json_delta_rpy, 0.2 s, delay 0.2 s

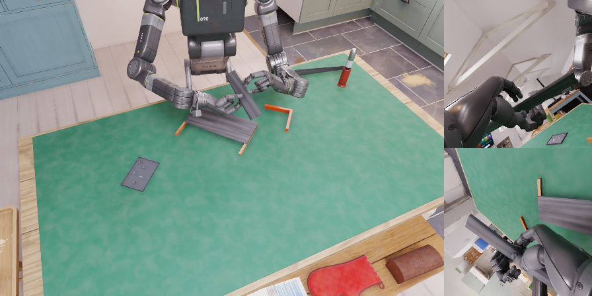R 497 51 996, -17 93 33, 10 35 -93, 0, tips 16 40 123, 23 56 125, 6 55 124, -10 43 56, -22 42 50. L 453 90 1006, 18 -93 -32, 2 33 -94, 27, tips 15 -26 125, 24 -68 125, 7 -68 126, -10 -41 66, -22 -39 59. Base. Camera 1435 -156 1826, -64 9 -76, 14 99 1

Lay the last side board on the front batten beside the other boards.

{"right": {"position": {"x": 0.1, "y": -13.2, "z": -14.5}, "rotation": {"roll": -7.5, "pitch": -5.8, "yaw": 3.9}}, "left": {"position": {"x": 8.2, "y": 36.5, "z": 3.7}, "rotation": {"roll": 6.1, "pitch": 6.2, "yaw": 6.7}}}
